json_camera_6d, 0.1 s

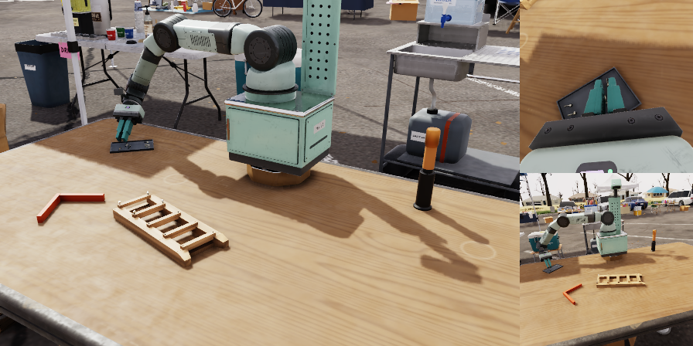R -482 -126 1724, -14 89 -44, -98 -7 17, 11. Camera 616, 0 -92 -40
{"arm": {"position": [-0.482, -0.126, 1.724], "rotation": [-0.124, -0.452, -0.883, -0.982, -0.071, 0.174], "gripper": 0.011}}

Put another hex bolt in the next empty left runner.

{"arm": {"position": [-0.486, -0.114, 1.711], "rotation": [-0.118, -0.452, -0.884, -0.984, -0.068, 0.166], "gripper": 0.011}}
